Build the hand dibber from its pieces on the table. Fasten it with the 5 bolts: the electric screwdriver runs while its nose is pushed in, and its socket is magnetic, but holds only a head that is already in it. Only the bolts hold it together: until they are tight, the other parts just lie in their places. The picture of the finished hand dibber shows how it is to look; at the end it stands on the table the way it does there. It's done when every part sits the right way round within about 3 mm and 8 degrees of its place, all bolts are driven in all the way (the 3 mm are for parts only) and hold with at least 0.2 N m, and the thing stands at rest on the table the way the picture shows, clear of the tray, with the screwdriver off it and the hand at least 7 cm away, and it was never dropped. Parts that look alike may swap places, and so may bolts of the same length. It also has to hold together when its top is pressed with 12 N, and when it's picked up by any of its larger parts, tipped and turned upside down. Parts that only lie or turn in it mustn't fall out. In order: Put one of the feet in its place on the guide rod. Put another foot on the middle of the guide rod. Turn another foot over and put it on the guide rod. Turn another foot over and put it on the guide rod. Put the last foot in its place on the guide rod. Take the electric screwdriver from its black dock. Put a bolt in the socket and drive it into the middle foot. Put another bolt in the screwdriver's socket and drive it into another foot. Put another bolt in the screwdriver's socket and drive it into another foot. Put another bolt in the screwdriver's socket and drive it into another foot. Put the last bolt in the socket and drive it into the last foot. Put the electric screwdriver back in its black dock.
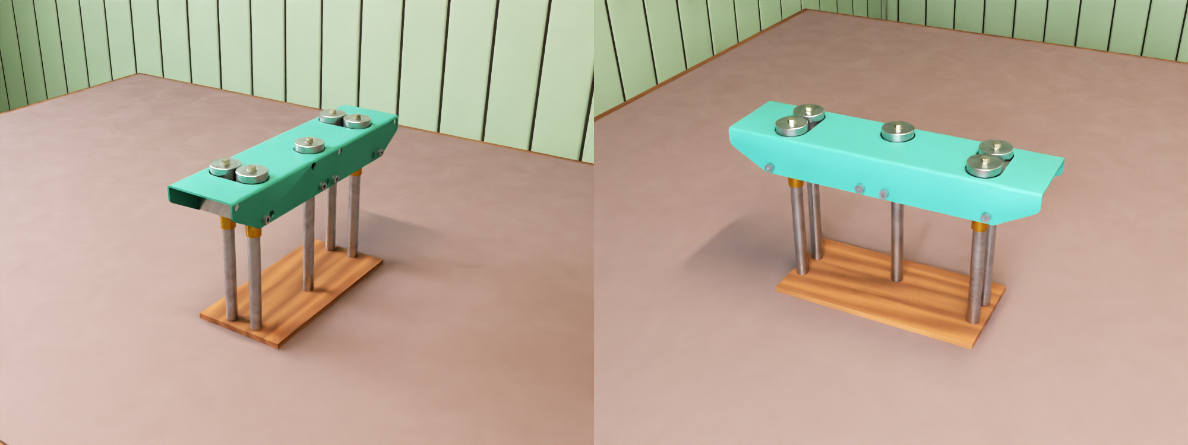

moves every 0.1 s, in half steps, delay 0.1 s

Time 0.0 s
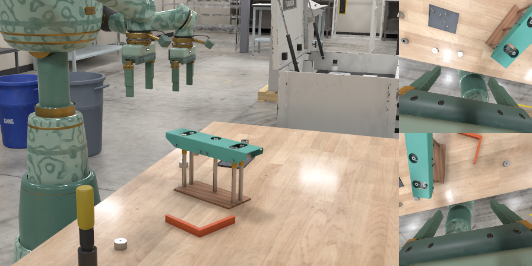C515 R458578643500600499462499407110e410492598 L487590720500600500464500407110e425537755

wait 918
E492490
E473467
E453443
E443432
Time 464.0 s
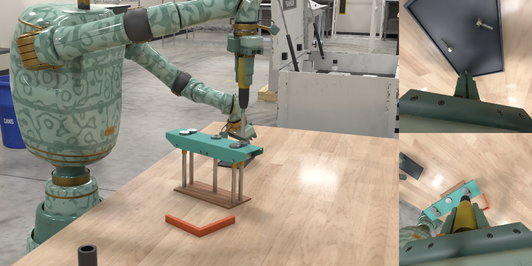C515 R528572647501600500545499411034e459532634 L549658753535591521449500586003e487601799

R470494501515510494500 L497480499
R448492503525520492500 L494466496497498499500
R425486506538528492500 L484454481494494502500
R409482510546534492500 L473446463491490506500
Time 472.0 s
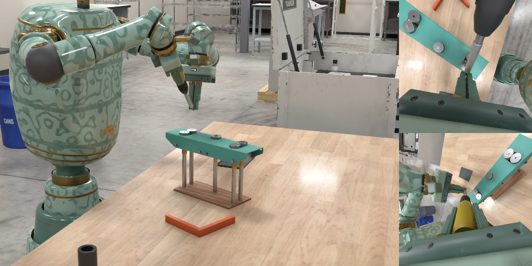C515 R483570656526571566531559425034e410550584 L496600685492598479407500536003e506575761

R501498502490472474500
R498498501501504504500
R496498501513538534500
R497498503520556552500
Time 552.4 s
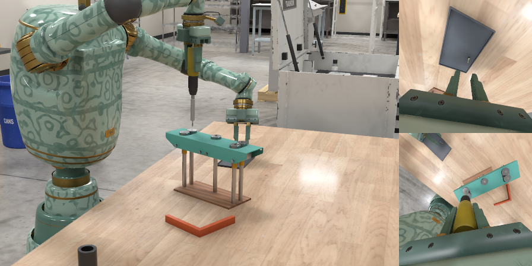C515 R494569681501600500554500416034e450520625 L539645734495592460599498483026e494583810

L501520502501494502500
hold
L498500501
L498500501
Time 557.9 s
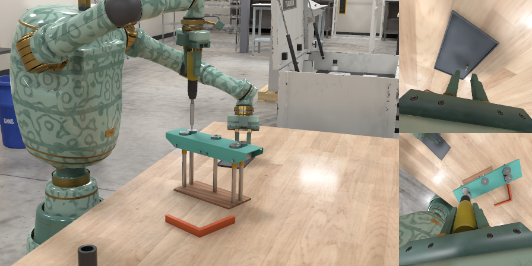C515 R494572680501600500554500416034e450521623 L540650735495592460599501490026e493585809

R498504501
R498504501
R498502501
hold
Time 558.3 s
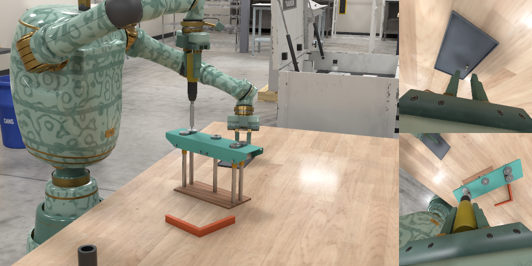C515 R493574680501600500554500416034e450522623 L540650735495592460599501490026e493585809

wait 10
R498498501
R498502501
R498508501
R499510498500502500500
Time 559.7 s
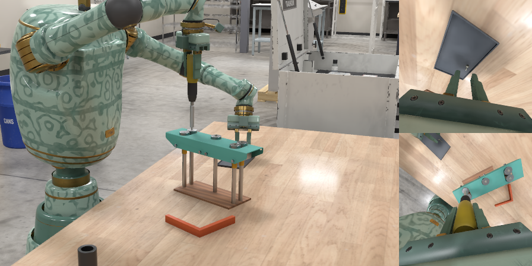C515 R493574681501600500554500416034e451522623 L540650735495592460599501490026e493585809

R499510498
R500512500
R500510500500502500500
hold
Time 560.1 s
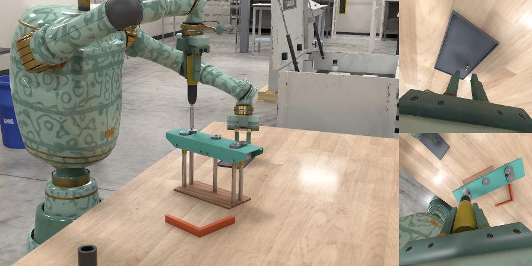C515 R493576681501600500553500416034e451523623 L540650735496592460599501490026e493585809

hold
R498508501500502500500
R498510501
hold
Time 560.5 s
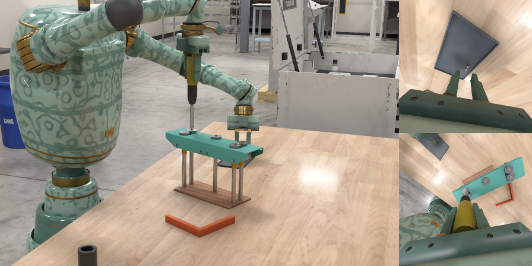C515 R493576681501600500552500415034e451523623 L540650735496592460599501490026e493585809

hold
R499510498500502500500
hold
hold
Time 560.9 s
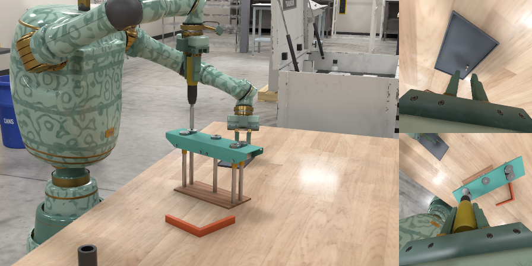C515 R493576681501600500551499414034e451523623 L540650735496592460599501490026e493585809

R500510500500502500500
hold
hold
hold
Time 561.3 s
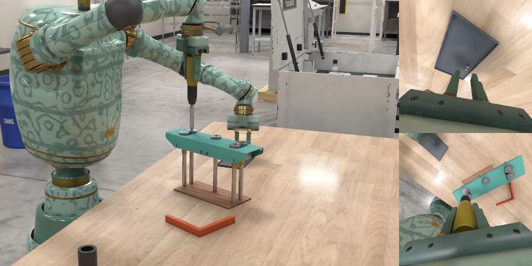C515 R493576681501600500551500414034e451523623 L540650735496592460599501490026e493585809

R500510500500502500500
hold
R500510500500502500500
hold
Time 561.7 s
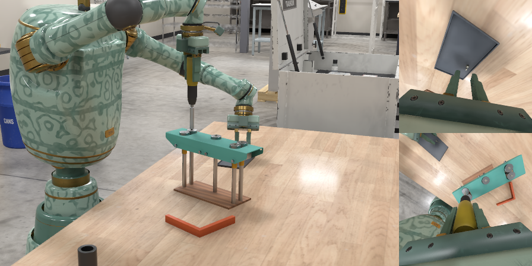C515 R493576681501600500550499413034e451523623 L540650735496592460599500490026e493585809

R500508500500502500500
R500510500
hold
R499510498500502500500
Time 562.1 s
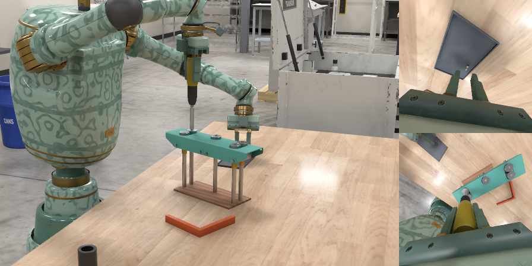C515 R493577681501600500549500413034e451523623 L540650735496592460599501490026e493585809

hold
hold
hold
R500510500500502500500
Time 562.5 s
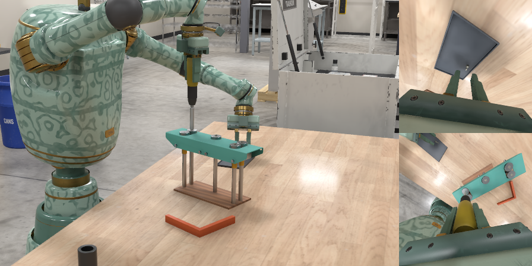C515 R493577681501600500548500412034e451523623 L540650735496592460599501490026e493585809

hold
hold
R500510500500502500500
hold
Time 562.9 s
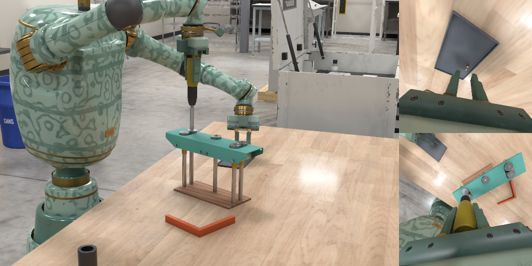C515 R493577681501600500547500412034e451523623 L540650735496592460599501490026e493585809

hold
R499510498
R499510498500502500500
hold
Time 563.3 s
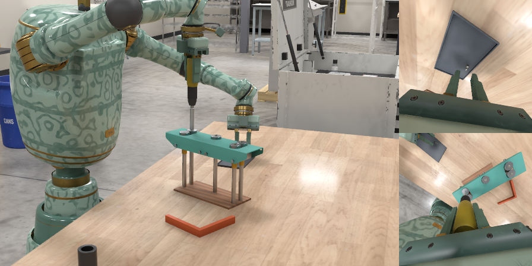C515 R493577681501600500546500411034e451523623 L540650735496592460599501490026e493585809

R500510500
R500510500500502500500
hold
hold
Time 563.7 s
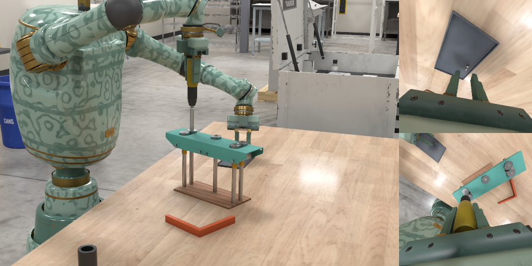C515 R493577681501600500545500411034e451523623 L540650735496592460599501490026e493585809

R500510500500502500500
R500512500
R500498500500500500500
hold
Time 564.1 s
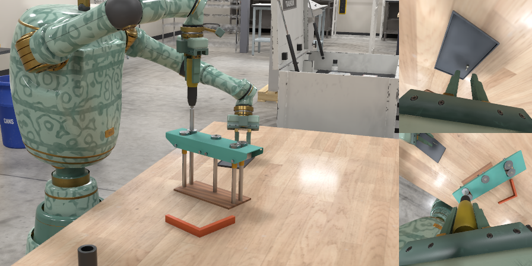C515 R493577681501600500545499410034e451523623 L540650735496592460599500490026e493585809

hold
hold
hold
hold
hold
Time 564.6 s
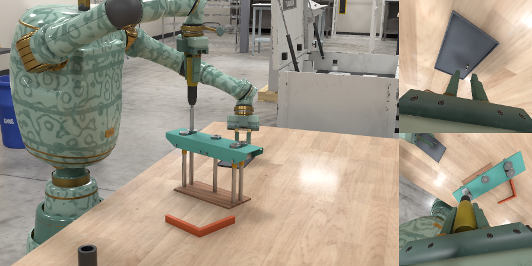C515 R493577681501600500545500411034e451523623 L540650735496592460599501490026e493585809

hold
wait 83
L500500500500500500483
R500502500 L499502498
R500500500 L500506496
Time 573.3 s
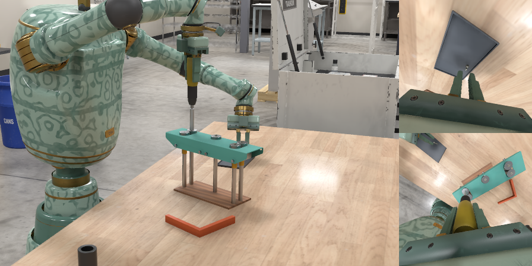C515 R493577681501600500545500411034e451523623 L540650735496592460600501490007e493585809

R500492500 L502516493
R500486500 L500524489
R499478498 L498522490
R497476499 L498516490499502498500
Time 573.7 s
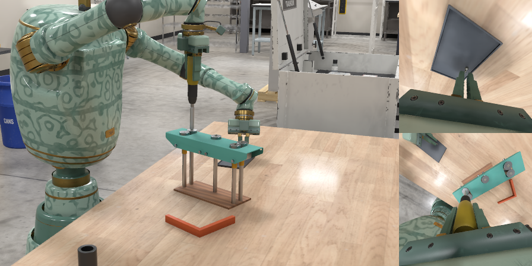C515 R494575681500600500546500411034e450522623 L540655733495592460599501490008e493587807

R498482501 L499512492
R501488502 L498512494
L499508496
L499504498
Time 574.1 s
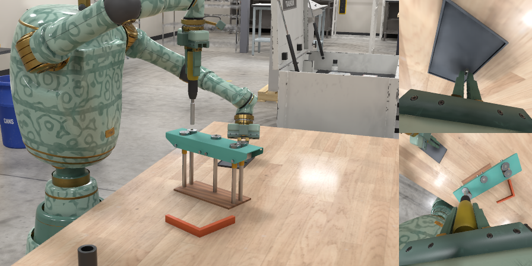C515 R494572681501600500545500411034e450520624 L540657732495592460599500489008e493589805

hold
hold
L497502499500500500492
hold
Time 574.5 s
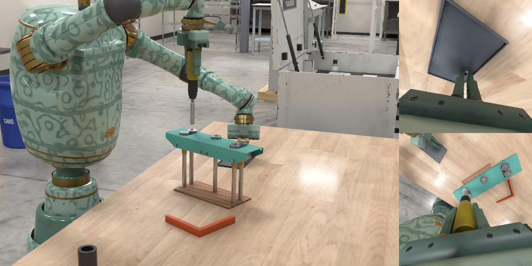C515 R494572681501600500545500411034e450520624 L540658732496592460599500489007e493589805

hold
L500500500
hold
hold
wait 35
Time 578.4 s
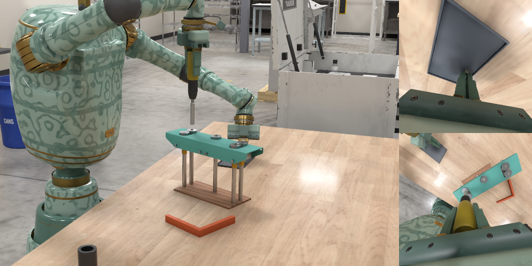C515 R494572681501600500545500411034e450520624 L540658732496592460599500489003e493589805

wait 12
R497496497502502499500 L498498501
R494496491507506497500 L498494501
R490492474521516494500 L497480499500502500500
R484486453535528491500 L495466493499506498500
R480480433549538489500 L487456484501522491500
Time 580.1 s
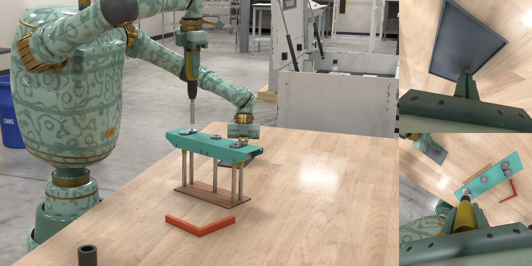C515 R493572678503600507540505409034e447522618 L540656732495592460599500489003e494588806

R478478423561544491500 L478450476500540483500
R477476419565542496500 L469450471499558477500
R476476421564540499500 L463450465502572471500
R480482439552532501500 L461452462501580470500
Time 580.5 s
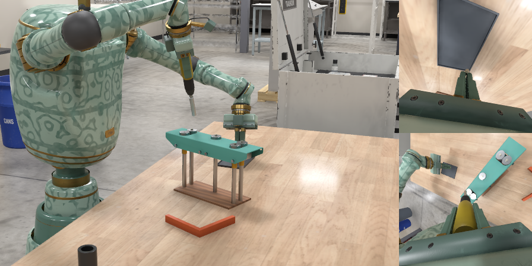C515 R489568663518588545513543411034e426535593 L535646727495592461592489462003e495585807

R486492460537522502500 L462454459501580470500
R493500483520510503500 L462456459502580471500
R497500497509504501500 L460454458500582472500
R498500501 L462454459501580474500
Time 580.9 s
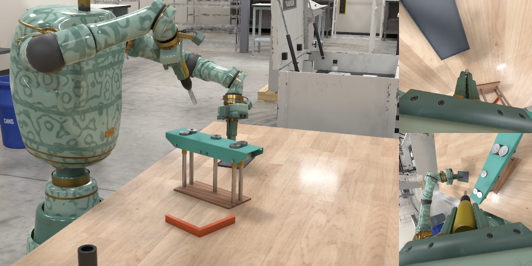C515 R486566653526572565498567426034e411544585 L526636719495594466549472417003e497583803

L462452459501580474500
L462454459501582474500
L462456459501582474500
L462456457499582477500
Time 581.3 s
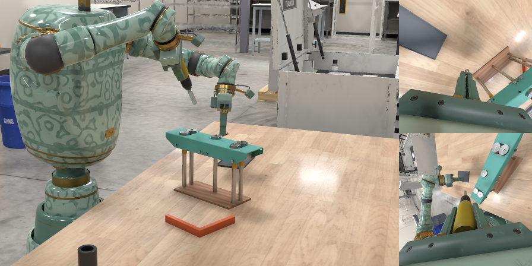C515 R486566653527571565498568427034e410545584 L518626710494595469486469406003e501581796

L462454457499584477500
L462454457499582477500
L462454457499582477500e514488447
L460454458498582479500
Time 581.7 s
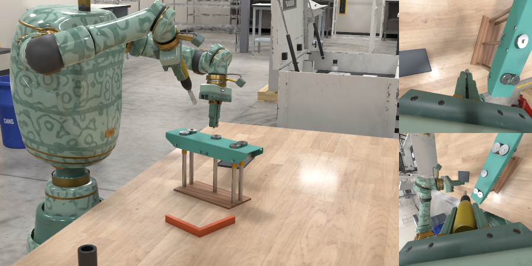C515 R486566653527571565498568427034e410545584 L510617701493596473428477434003e505578786

L460454458499582481500
L460456458499584481500
L462458459499580481500e506486439
L468460463498572484500
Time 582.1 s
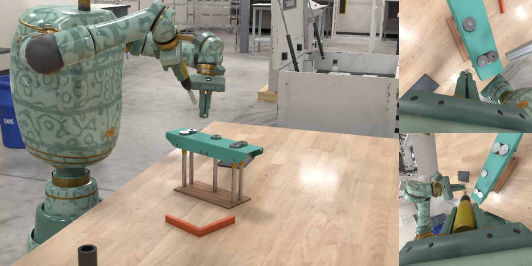C515 R486566653527571565498568427034e410545584 L503607693492597477401490490003e508574774

L475466469499560487500
L484478481499536492500
L490490491499518496500
hold
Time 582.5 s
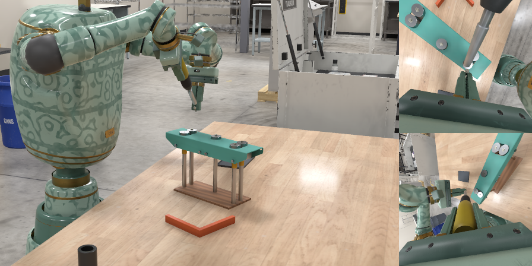C515 R486566653527571565498568427034e410545584 L498601686492598480406499533003e508571764

L498498501500502500500
hold
hold
L498500501
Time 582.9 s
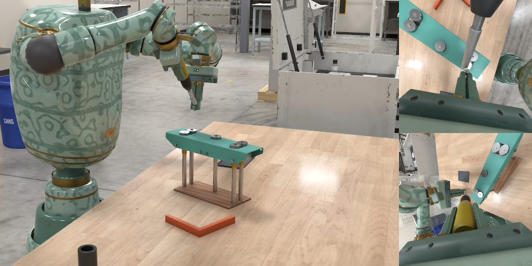C515 R486566653527571565498568427034e410545584 L497600685492598480407500536003e508571763

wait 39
R495500504
R492504507
R491508510
R491508510
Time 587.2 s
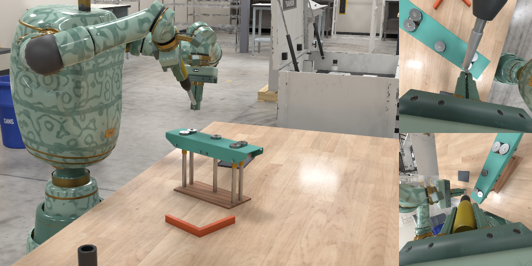C515 R485567654527571565498568427034e410545584 L497600685492598480407500536003e508571763

R494506507
R498504505 L498496501
R500504506498490490500
R500502506491474478500
